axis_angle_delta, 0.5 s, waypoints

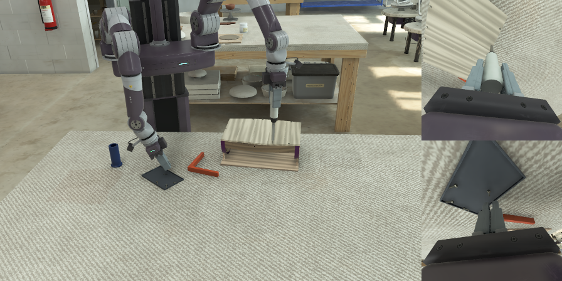R 394 -64 43, 5 39 -92, -99 13 0, 6. L 472 349 287, 0 0 -100, 100 -8 0, 34. Base. Camera 1728 -164 841, -87 18 -46, 23 97 -4

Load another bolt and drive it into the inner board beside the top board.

right position: 0.0 0.0 0.1; gripper: 0.8
left position: -0.2 -0.1 -0.2; rotation: -0.98 0.21 0.05 0.4; gripper: 2.5
